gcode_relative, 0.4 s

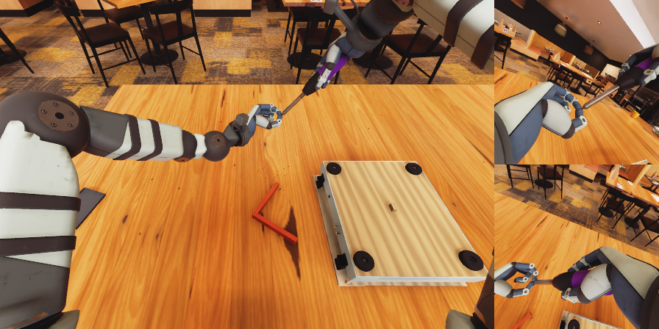R 608 -162 294, -13 46 -88, 94 -22 -26, 24, tips 6 11 104, 17 48 106, 4 47 106, -11 40 102. L 593 -94 198, 9 -99 -13, -99 -8 -7, 0, tips 14 -34 90, 17 -44 91, 6 -37 57, -8 -35 51. Base. Head 0 50. Camera 132 -1 556, 64 0 -77, 0 -100 0

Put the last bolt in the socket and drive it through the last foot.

T1 G91 G1 X-0.2 Y-0.3 Z0.1 A0.0 B0.0 C0.0 S9.0
T2 G91 G1 X-1.7 Y3.0 Z1.0 A8.8 B3.3 C2.3 S0.0
